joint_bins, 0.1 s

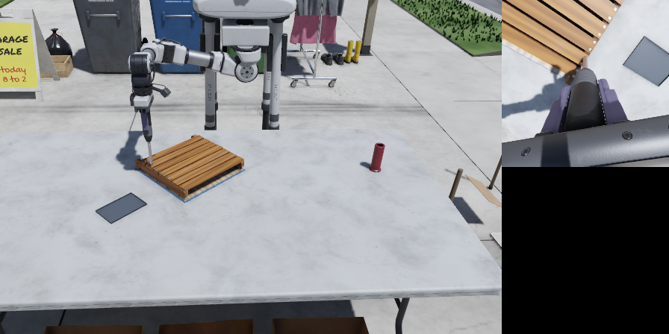R joints 84 104 -81 82 -77 101 -87, 663 -373 995, 0 0 -100, 100 -4 0, 34. Torso joints 570. Base. Camera 2082 -106 1727, -84 7 -54, 6 100 2

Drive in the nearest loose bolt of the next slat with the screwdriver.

128 128 128 128 128 128 128 47 128 128 128 128
